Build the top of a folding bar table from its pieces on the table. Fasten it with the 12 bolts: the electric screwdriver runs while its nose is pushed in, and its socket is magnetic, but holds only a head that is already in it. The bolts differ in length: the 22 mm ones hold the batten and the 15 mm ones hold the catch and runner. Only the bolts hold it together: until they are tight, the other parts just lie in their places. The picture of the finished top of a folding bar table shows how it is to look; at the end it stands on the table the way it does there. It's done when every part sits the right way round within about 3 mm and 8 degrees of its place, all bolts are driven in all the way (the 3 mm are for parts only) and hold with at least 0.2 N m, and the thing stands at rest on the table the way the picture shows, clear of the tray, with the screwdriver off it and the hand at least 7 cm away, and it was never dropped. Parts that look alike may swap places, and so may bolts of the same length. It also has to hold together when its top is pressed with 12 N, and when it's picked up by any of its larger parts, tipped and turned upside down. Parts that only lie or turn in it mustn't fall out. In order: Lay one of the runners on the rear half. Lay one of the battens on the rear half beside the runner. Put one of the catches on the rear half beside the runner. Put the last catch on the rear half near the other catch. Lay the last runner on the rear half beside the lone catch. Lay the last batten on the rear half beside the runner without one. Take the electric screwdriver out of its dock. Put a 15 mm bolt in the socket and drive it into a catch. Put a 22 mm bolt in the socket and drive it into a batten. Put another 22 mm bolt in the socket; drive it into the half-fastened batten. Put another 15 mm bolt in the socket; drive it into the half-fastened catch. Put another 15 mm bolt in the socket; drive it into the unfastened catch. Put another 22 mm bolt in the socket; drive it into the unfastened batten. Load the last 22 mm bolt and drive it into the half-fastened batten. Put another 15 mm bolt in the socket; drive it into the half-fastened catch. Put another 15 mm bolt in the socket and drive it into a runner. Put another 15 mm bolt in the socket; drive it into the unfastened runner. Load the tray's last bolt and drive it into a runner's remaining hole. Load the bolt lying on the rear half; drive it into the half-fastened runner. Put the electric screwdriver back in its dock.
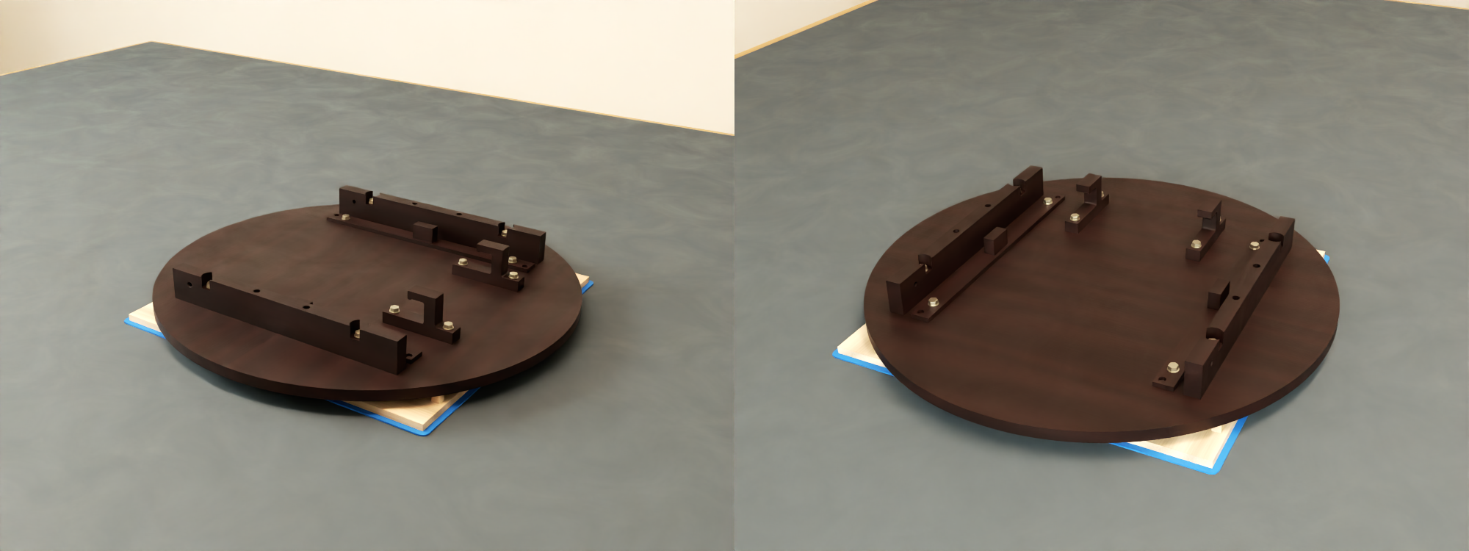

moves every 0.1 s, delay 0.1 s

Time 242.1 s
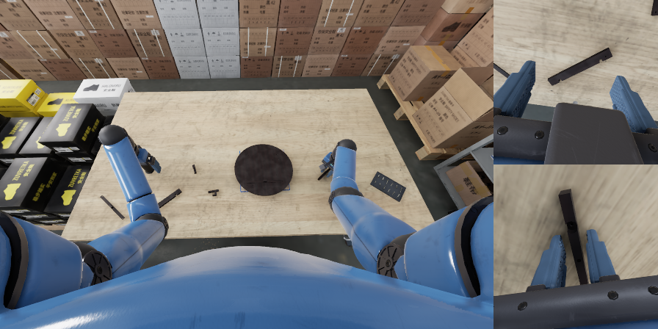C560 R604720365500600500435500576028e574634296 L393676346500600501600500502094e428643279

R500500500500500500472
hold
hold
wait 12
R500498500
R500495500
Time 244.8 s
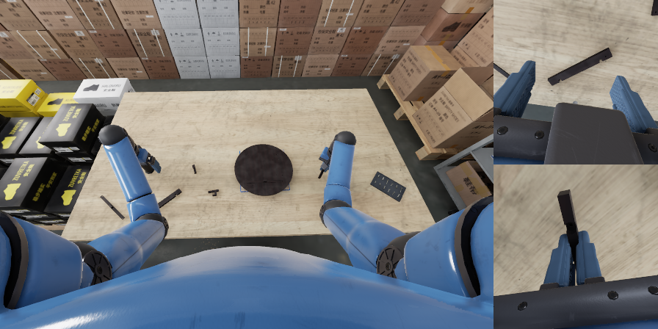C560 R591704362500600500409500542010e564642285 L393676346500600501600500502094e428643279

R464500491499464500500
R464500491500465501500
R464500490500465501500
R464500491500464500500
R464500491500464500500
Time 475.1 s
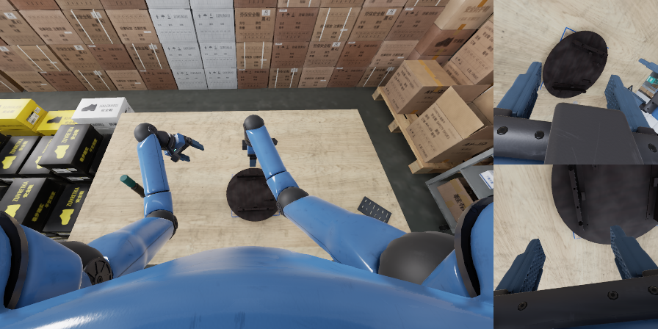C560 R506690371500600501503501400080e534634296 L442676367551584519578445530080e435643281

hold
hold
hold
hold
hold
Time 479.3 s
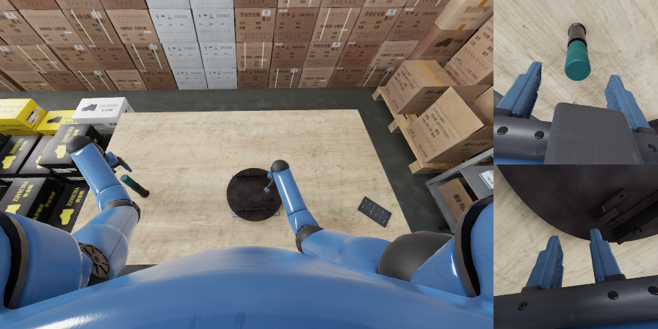C560 R540729356511598518413500549035e548648270 L357689346500600501576500565080e410633286

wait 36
L500500500500500500482
L500502500
L500506500
L500511500499500500500
L500516500499500499492
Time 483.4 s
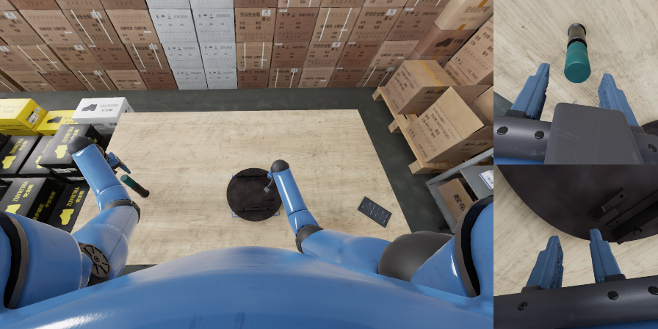C560 R540729356511598518413500549035e548648270 L356691346500600501576500565062e409633286

L500521501
L500524500
L500526500
L500526500
L501522500
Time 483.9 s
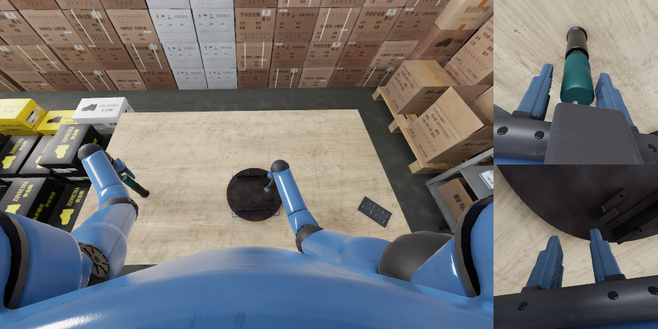C560 R540729356511598518413500549035e548648270 L356704347501600500576499565054e408632288

L501519500
L500515500
L500510499
L500506499
L500503500
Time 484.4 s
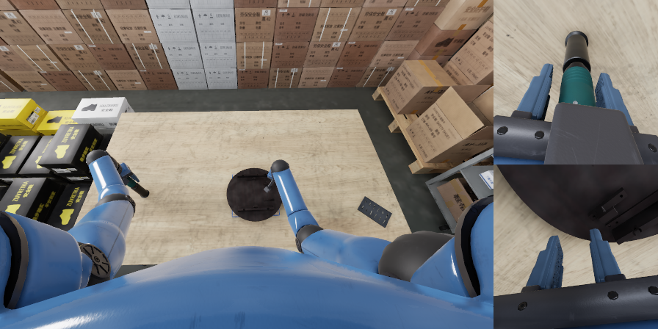C560 R540729356511598518413500549035e548648270 L357713346501600500576499565054e407629290

L499501500
hold
hold
L501500500500500500460
L501500500500500500460
L500499500500500500460
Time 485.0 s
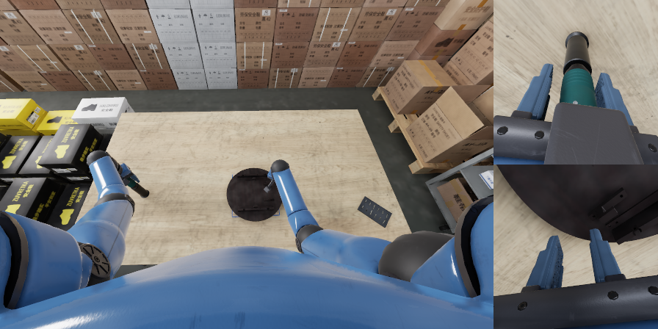C560 R540729356511598518413500549035e548648270 L357713347501600500576499565054e406629290

hold
hold
L500500500500500500460
L499500499499500501490
L499500499499500501490
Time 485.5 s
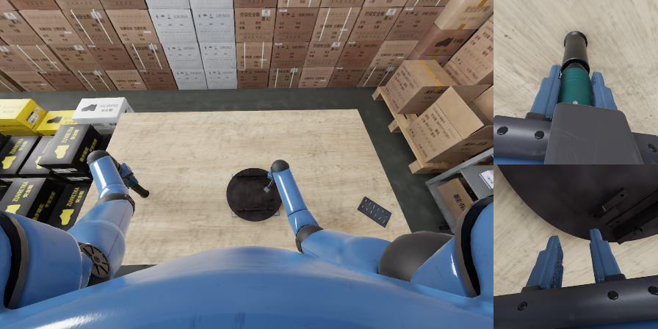C560 R540729356510598518413500549035e548647270 L357713347501600500576499565037e406629290

L498500499500500500490
hold
hold
hold
hold
hold
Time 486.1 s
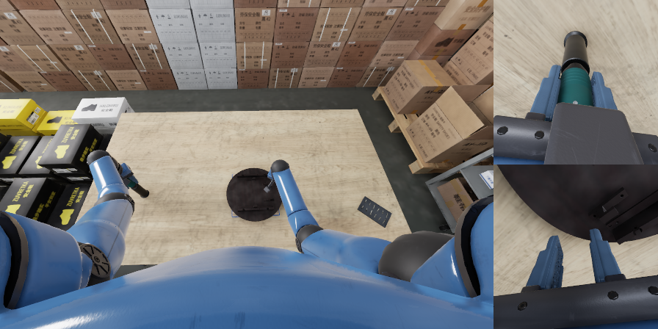C560 R540729356510598518413500549035e548648270 L357713347501600500576499565037e406629290

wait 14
L498499498
L498497498
L498493498
L498489498500500501500
L499483498
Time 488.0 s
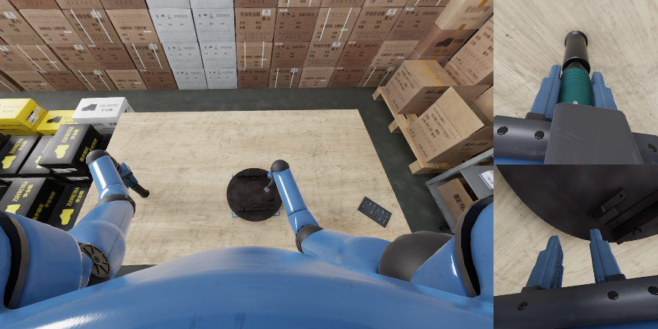C560 R540729356511598518413501549035e548647270 L357711346501600500576499565037e407630289

L500478499501500501500
L501473500
L501468500
L501465500
L500465500
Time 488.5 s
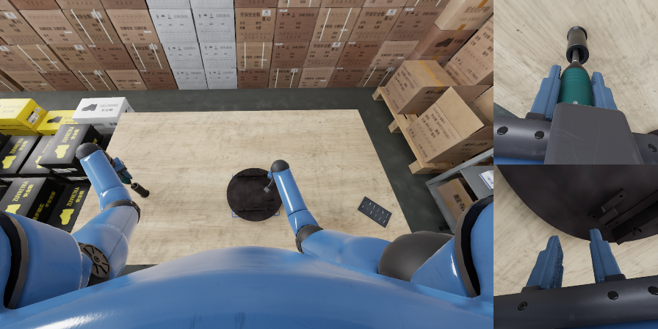C560 R540729356511598518413501549035e548648270 L357698346500600501576499565037e409633286

L500468500
L500472500
L500479500
L500486500
L500493500
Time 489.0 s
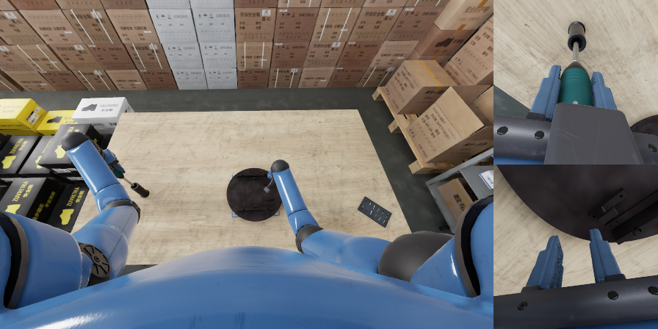C560 R540729356511598518413501549035e548647270 L357684346500600501576499565037e410633286

L500497500
hold
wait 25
B500498500
B500492498
B499484496
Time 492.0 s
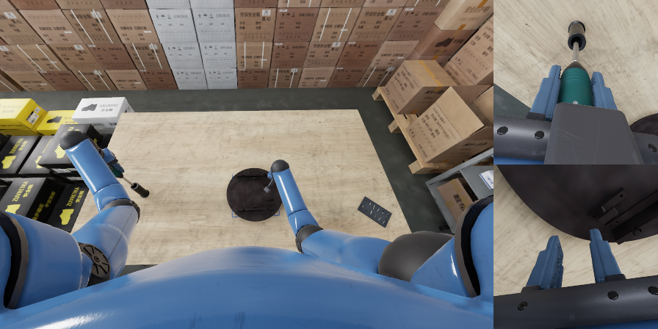C560 R541729356511598518413501549035e550648270 L357683346500600501576499565037e411633286

B499476494
B499468492
B498460490
B497454489
B497449487
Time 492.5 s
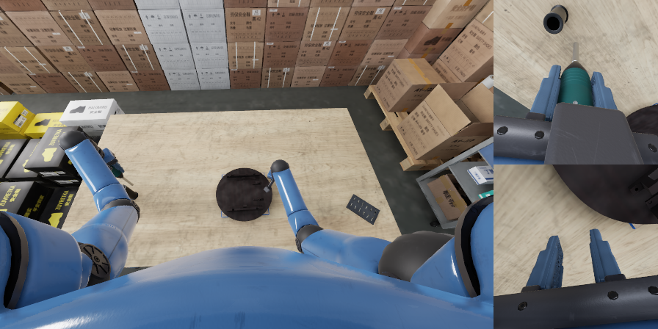C560 R541729356511598518413501549035e552647270 L357683346500600501576499565037e413633286

B497444486
B497441486
B497439485
B497437484
B497437484
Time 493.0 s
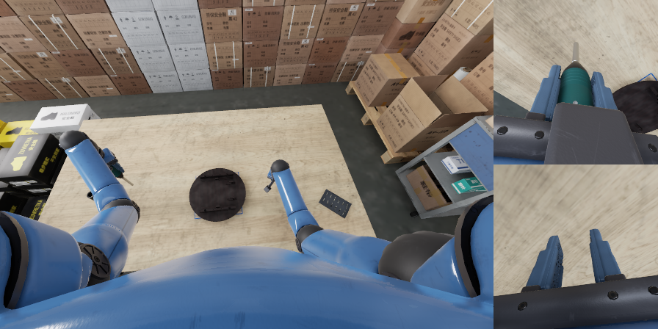C560 R541729356511598518413501549035e549648270 L357683346500600501576499565037e410633286

B497439485
B497441486
B497444487
B497449487
B497455488
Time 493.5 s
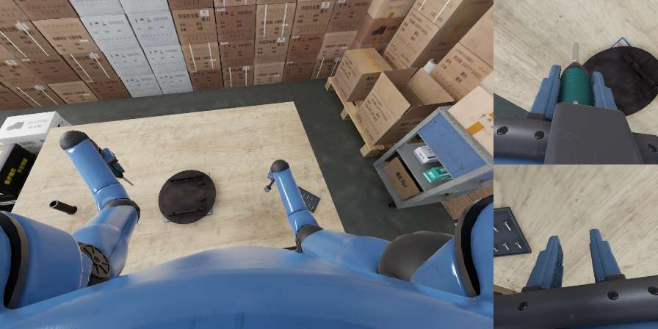C560 R540729356510598518413500549035e548647270 L356683346500600501576500565037e409633286

B498461490
B499468492
B499476494
B499484496
B500492498
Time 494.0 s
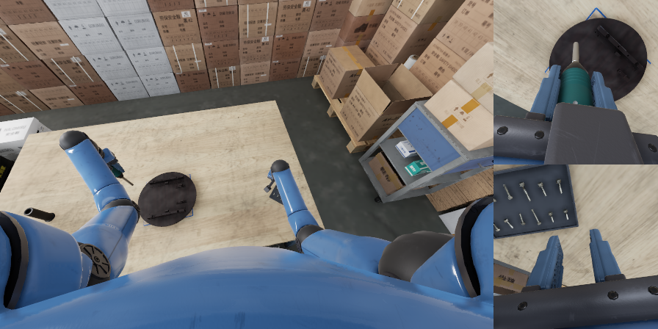C560 R540729356510598518413500549035e548647270 L356682346500600501576500565037e409633286

hold
hold
hold
hold
hold
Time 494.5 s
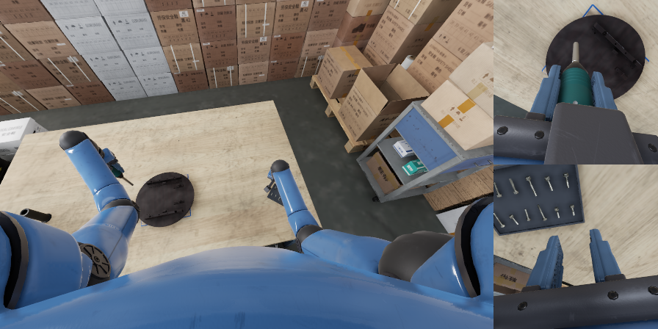C560 R541729356511598518413501549035e549647270 L357683346500600501576499565037e410633286

hold
hold
hold
hold
hold
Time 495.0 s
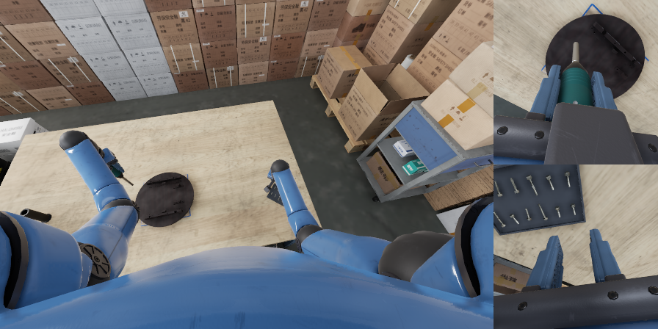C560 R540729356511598518413500549035e548648270 L357683346500600501576499565037e409633286

hold
hold
hold
hold
hold
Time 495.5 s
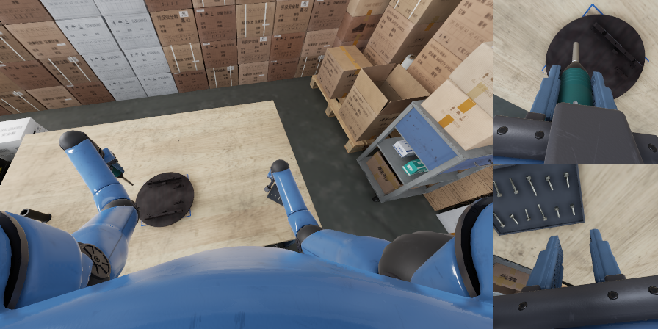C560 R540729356511598518413500549035e548648270 L357683346500600501576499565037e409633286

hold
hold
hold
hold
hold
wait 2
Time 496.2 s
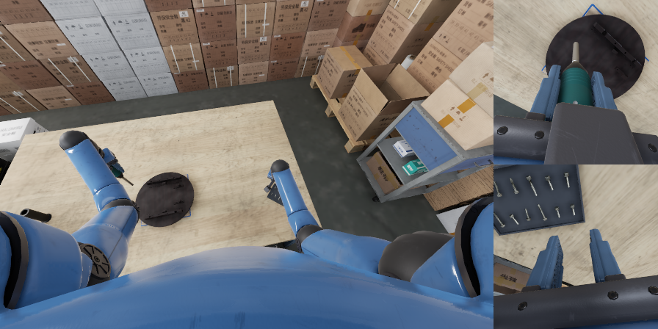C560 R540729356511598518413501549035e548648270 L357683346500600501576499565036e409633286

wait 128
R500501500
R501503500
R501505500500500500475
R501508499
R501511500
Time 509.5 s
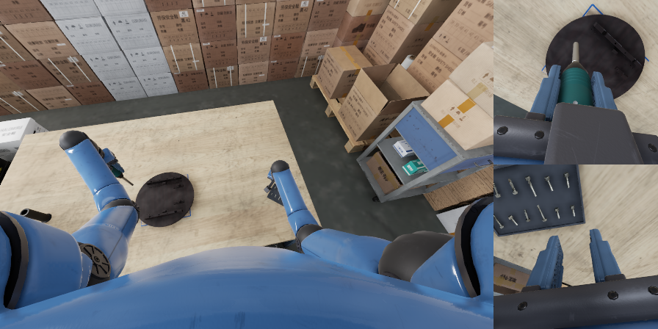C560 R541731356511598518413501549035e548647271 L357683346500600501576499565036e409633286

R501514500
R502516500
R502517499
R501515500
R501512500
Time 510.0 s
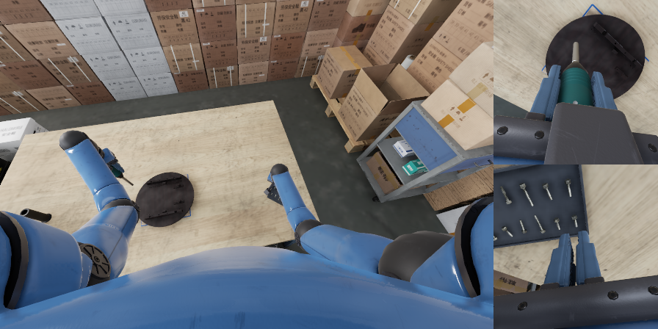C560 R541739356511598518413501549009e548646276 L357683346500600501576499565036e409633286

R501509500500500501500
R501506500
hold
R500501500
hold
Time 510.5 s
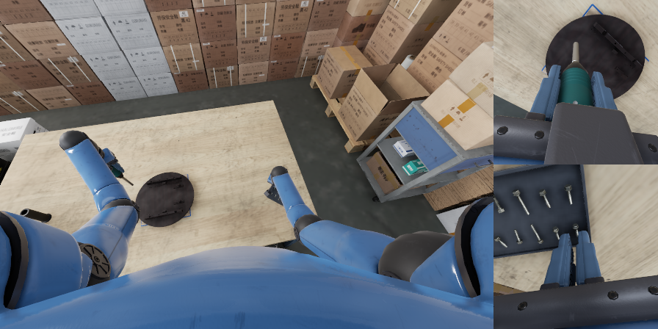C560 R542743357510598518413500549009e547645278 L357683346500600501576499565036e409633286

hold
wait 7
R500500499
R500502499500499500503
R500503499500499500503
R500502500500500500503
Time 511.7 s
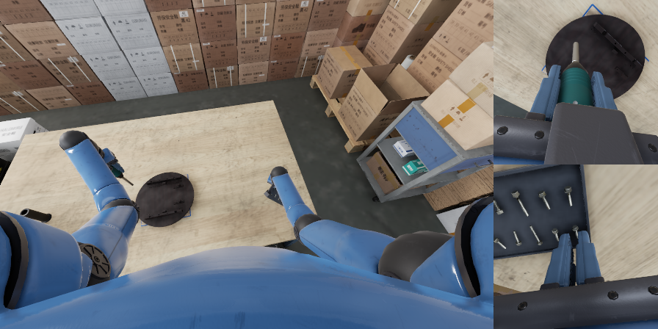C560 R541744356510598518412500548009e547645278 L357683346500600501576499565036e409633286

R500502500501501500495
hold
R501502500500500500500
hold
R500500500
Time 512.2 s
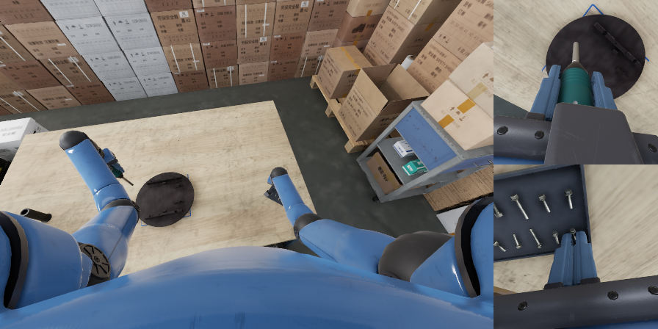C560 R542745356510598518413500549004e547645279 L357683346500600501576499565036e409633286

hold
R499500498
R499500497
R499500496498500501500
R499500497496500503500
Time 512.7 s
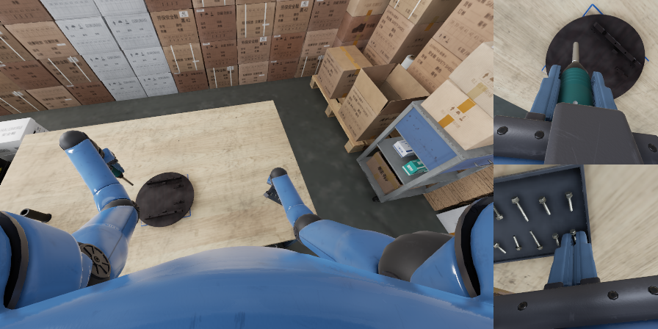C560 R541745356510598518413500549004e547645278 L357683346500600501576499565036e409633286

R499500498493500504500
R499501499490500505500
R500502501491500505500
R501502500493500504500
R501501499496500502500
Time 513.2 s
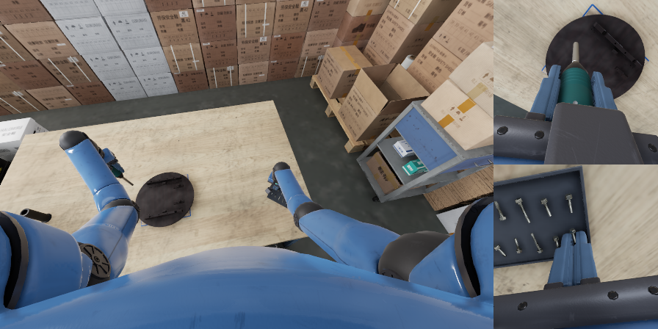C560 R541745355501600503413500549004e548641288 L357683346500600501576499565036e409633286

R501501499
hold
R501501499500500500495
hold
hold
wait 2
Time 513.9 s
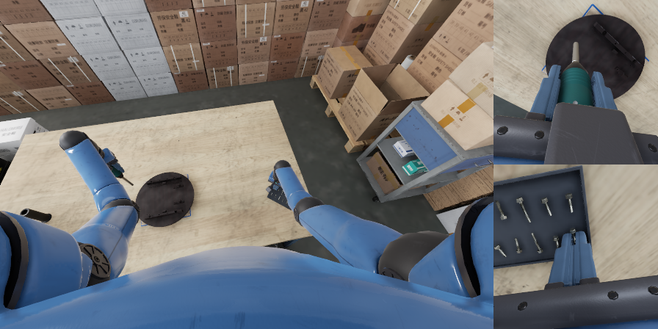C560 R541745355501600501413500549002e548640290 L357683346500600501576499565036e409633286

hold
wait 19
R500500500 L502499500
R500497499 L508499500500500499500
R500493499 L516499499500501497500
R500486499 L528500499501501495500
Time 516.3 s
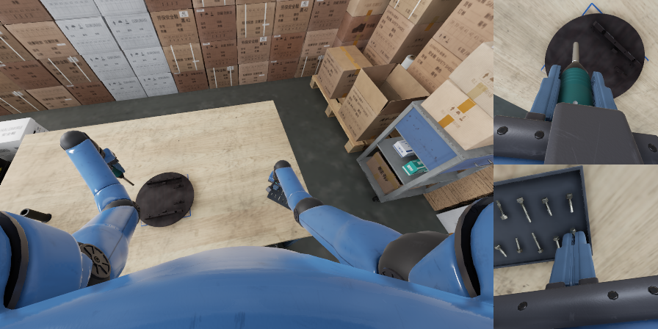C560 R541745355501600501413500549002e548640289 L358683346501600501576499565036e410633286

R497481498499502501500 L539501498501501494500
R492480495496507503500 L547502497501502493500
R484482493492513506500 L551503498501503492500
R474486488488521511500 L552504498501502491500
R465488486485527515500 L552504499501502490500
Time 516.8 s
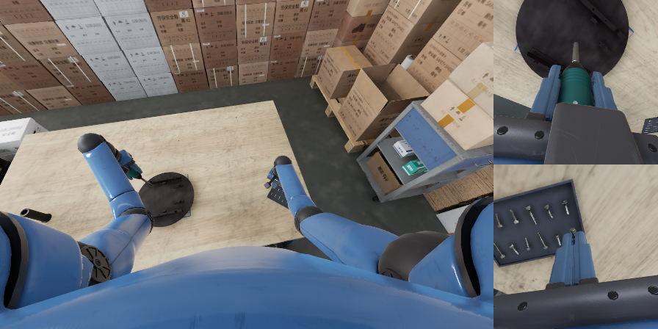C560 R537736353496600495418499558002e548643284 L379684346512599503578489562036e419639281

R459489485485529517500 L553503499501502491500
R457489486487530519500 L553503498501502491500
R458490486489531521500 L553503497501502491500
R459489488491530522500 L552502497501503491500
R462489489494528521500 L550502498501503491500
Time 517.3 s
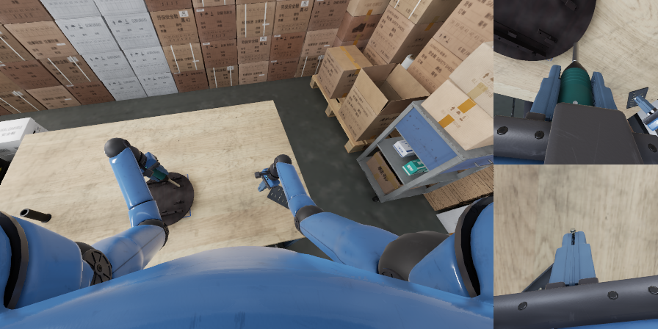C560 R515730345458589484461498592002e549643283 L409687344529596503577475559036e430645273

R468490492496524518500 L548502498501502491500
R478494494497517513500 L550503498501502491500
R487496497499510507500 L552503498501502491500
R495498499500504503500 L553503498500502491500
L553502498500502491500
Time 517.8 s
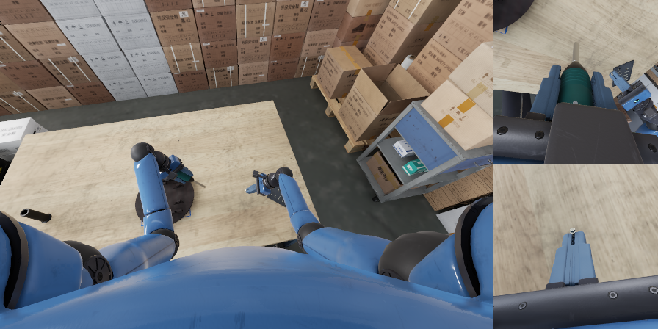C560 R500726342432573498498500600002e550647272 L436689344544590503574462555036e437648267

L552502499501502491500
L550502499501502491500
L546502499500502491500
L538501499500501493500
L527500499501501495500
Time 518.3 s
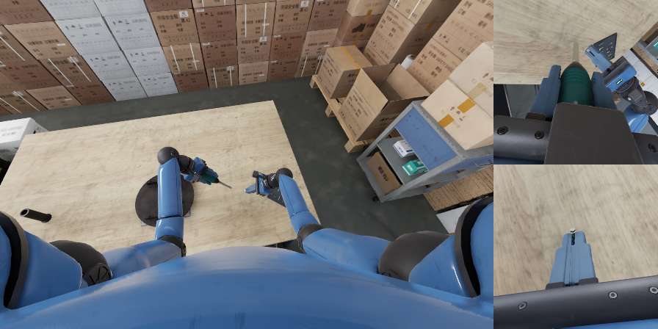C560 R500726342431572499498500600002e549647271 L464691343558582501570450552036e442649263

L516500499
L506500500500500498500
hold
hold
L500499500
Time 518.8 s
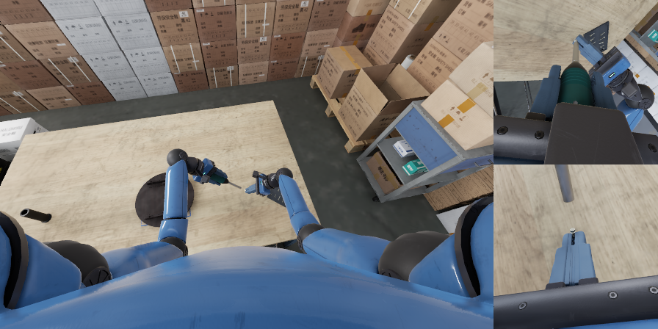C560 R500726342431572499498500600002e549647271 L472691342562579501567446551036e443649262

hold
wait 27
L501499499
L504501498502502500500
L507504497504504500500
L508507498504505500500
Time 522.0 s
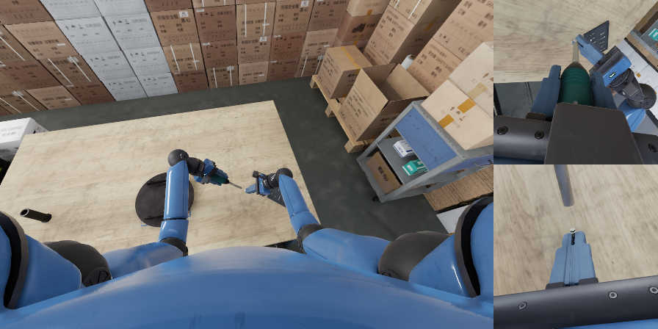C560 R500726342431572499498500600002e550647271 L474692342562579501568446549036e444649262

L508508499504506500500
L507507500504506500500
L505505500504505500500
L503503500505505500500
L502502499505505500500
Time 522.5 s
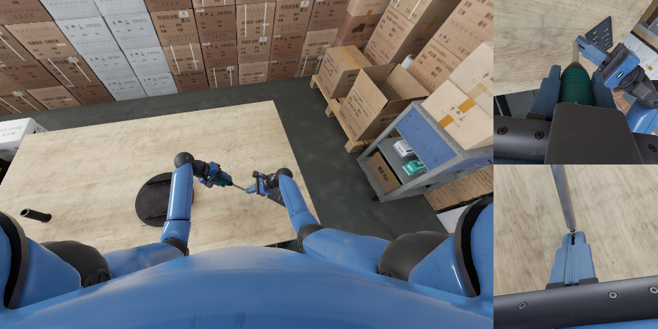C560 R500726342431572499498500600002e549647271 L477696342562579501573442535036e444649261

L502501499504505500500
L502500499504506500500
L502500499508511500500
L501500500512516500500
L501500500514517500500
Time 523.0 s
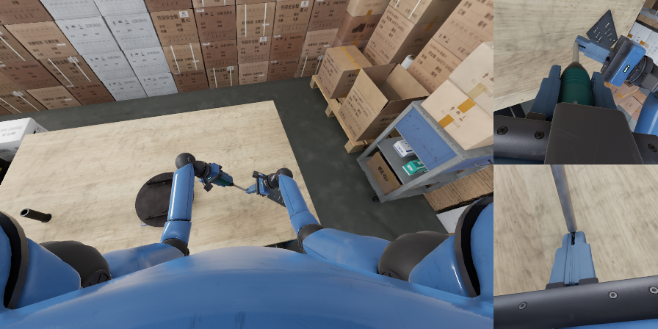C560 R500726342431573499498500600002e549647271 L478697342561579501578439517036e444649261

R499498500 L501500500514517500500
L501499499514518500500
L501499499514518500500
L501500499514517500500
L501500499514517500500
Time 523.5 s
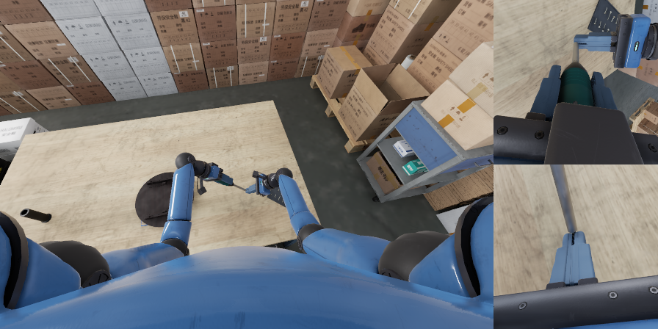C560 R500726342431573499498500600001e549647271 L478697342562579501576441475036e444649261

L501500499514518500500
L501500500514518500500
L501500500514517500500
L501500499514517500500
L501499499514518501500
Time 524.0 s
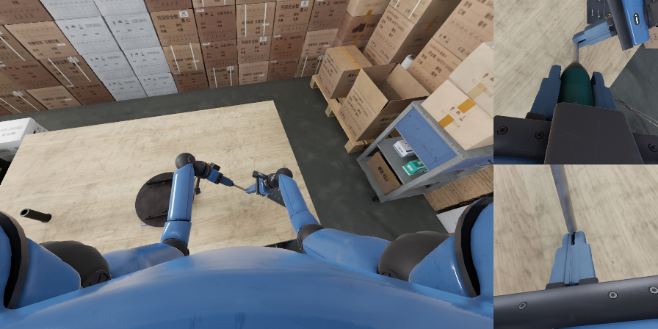C560 R500726342431573499498500600002e549647271 L478697341562579501559455434036e444649261

L501499499513517501500
L502500499508510500500
L502501499
hold
hold
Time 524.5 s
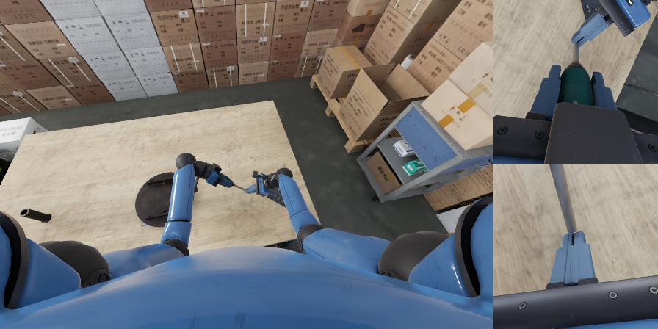C560 R500726342431573499498500600001e549647271 L478697341561579502548464420036e444649261

hold
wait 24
L500500500499498500500
L500499499497496500500
L500499499496495500500
L500500499495494500500
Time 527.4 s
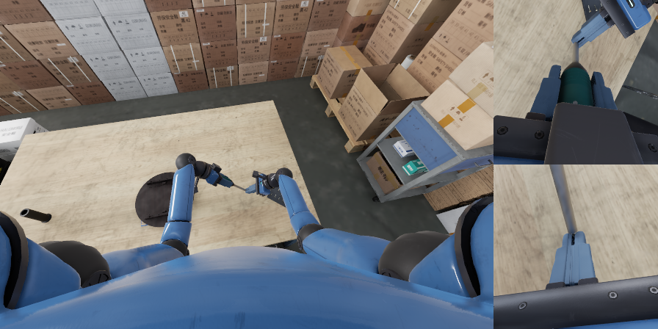C560 R500726342431573499498500600002e549647271 L478697341561579502552462423036e444649261

L501500500492491499500
L501500500488485499500
L501500500485481500500
L500500500484480500500
L500500500485480499500
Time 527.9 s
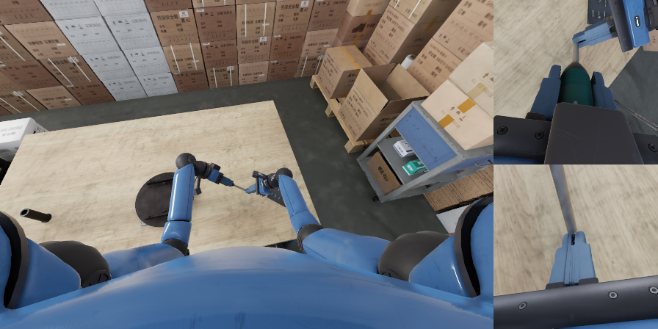C560 R500726342431573499498500600002e549647271 L478697341561579501569447452036e444649261

L500500500485480499500
L500500500484480500500
L501500499484480500500
L501500499485480499500
L500500499485480499500
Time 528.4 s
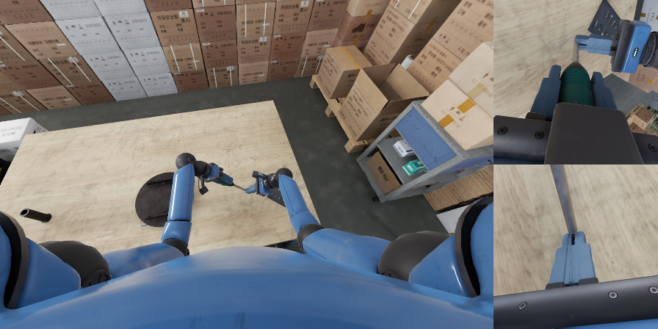C560 R500726342431573499498500600002e549647271 L478697341561579501579439493036e444649261

L500500499484480499500
L501500499484481499500
L501500499484481500500
L501500499484480500500
L501501500489485499500
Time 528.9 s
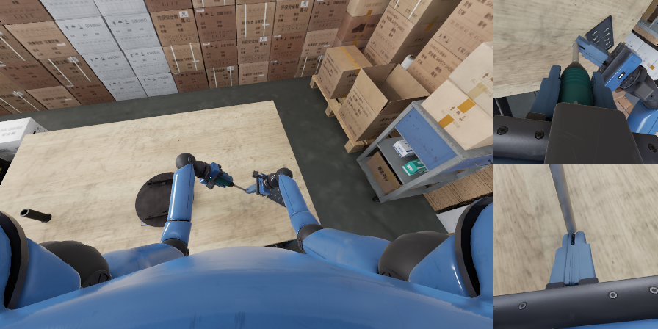C560 R500726342431573499498500600002e550647271 L478697341561579501572444541036e444649261

hold
L501501500499499500500
hold
hold
hold
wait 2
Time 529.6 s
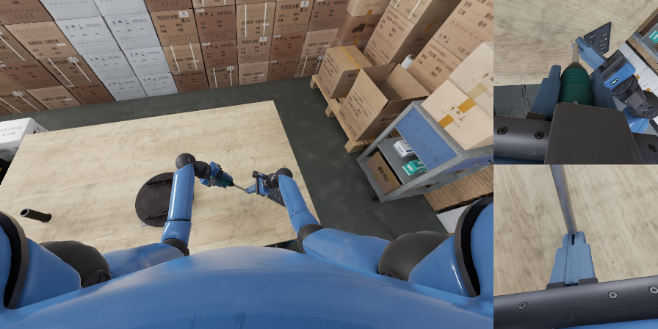C560 R500726342431573499498500600001e549647271 L478697341562579501567447552036e444649261

hold
hold
hold
hold
hold
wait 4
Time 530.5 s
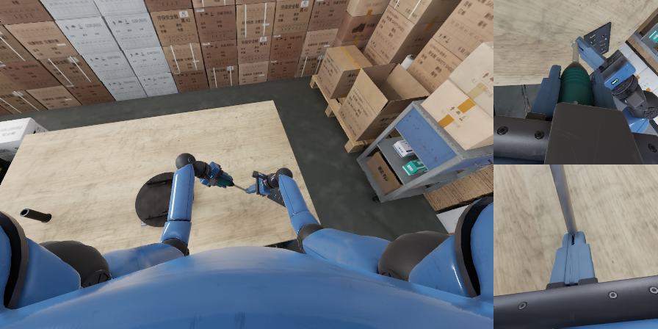C560 R500726342431573499498500600001e549647271 L478697341562579501567447552036e444649261

hold
hold
hold
hold
hold
